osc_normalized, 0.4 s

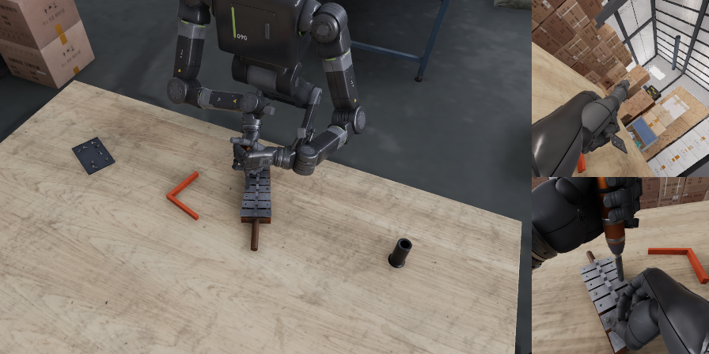R 376 156 48, 27 62 -74, 92 -39 1, 0, tips 18 39 105, 19 50 107, 7 45 64, -10 42 58, -22 41 52. L 420 87 215, -26 -96 8, -96 24 -13, 0, tips 66 -94 79, 22 -35 68, 5 -30 62, -11 -30 62, -30 -50 74. Base. Camera 1167 517 1083, -58 -25 -77, -40 91 1

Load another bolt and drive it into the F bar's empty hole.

[-0.002, 0.000, 0.001, 0.000, 0.000, 0.000, 1.00, 0.000, 0.000, 0.000, 0.000, 0.000, 0.000, 0.000, 0.000, 0.000, 0.000, 0.000, 0.000, 0.000, 0.000, 0.000, 0.003, 0.001, -0.013, 0.000, 0.000, 0.000, 1.00, 0.000, 0.000, 0.000, 0.000, 0.000, 0.000, 0.000, 0.000, 0.000, 0.000, 0.000, 0.000, 0.000, 0.000, 0.000, 0.000, 0.000, 0.000]
